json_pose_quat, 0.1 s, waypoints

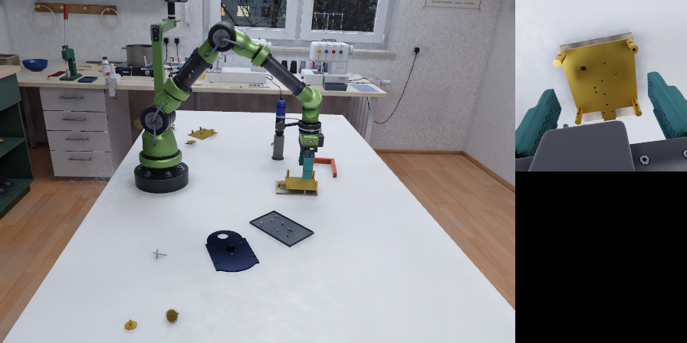R 455 -39 74, 0 0 -100, -6 -100 0, 94. Camera 222 -1189 571, 7 91 -41, 100 -5 4
{"arm": {"position": [0.455, -0.039, 0.074], "rotation": [0.001, -1.000, 0.029, -0.001], "gripper": 0.094}}

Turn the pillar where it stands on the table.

{"arm": {"position": [0.455, -0.039, 0.064]}}
